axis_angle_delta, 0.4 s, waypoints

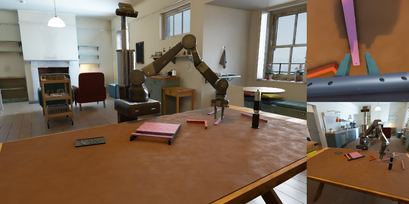R 488 385 41, 8 -15 -98, 87 49 0, 32. Base. Camera 1446 -700 415, -84 50 -19, 51 86 -1

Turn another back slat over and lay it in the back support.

position: -3.5 4.7 -1.5; rotation: 0.89 0.46 0.05 10.0; gripper: 3.5
base: 0.0 0.0 0.0
